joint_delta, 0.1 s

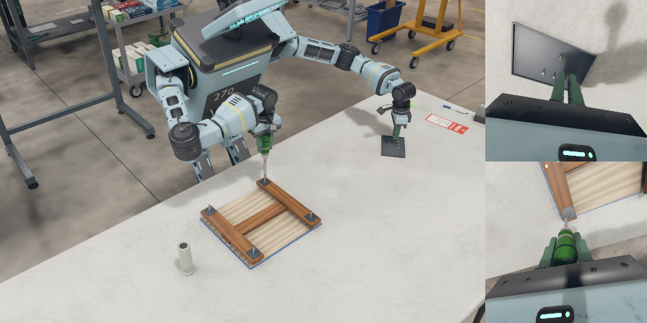R joints 103 27 -78 121 -96 101 -81, 382 -73 182, 0 0 -100, -13 -99 0, 31. L joints 79 60 -60 68 74 -82 -130, 526 529 35, 0 0 -100, -71 71 0, 9. Torso joints 423. Base. Camera 1406 -919 1122, -65 47 -60, 61 79 -4

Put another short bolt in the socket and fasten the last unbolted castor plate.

R497501497500495497499469 L499497499494499503489501
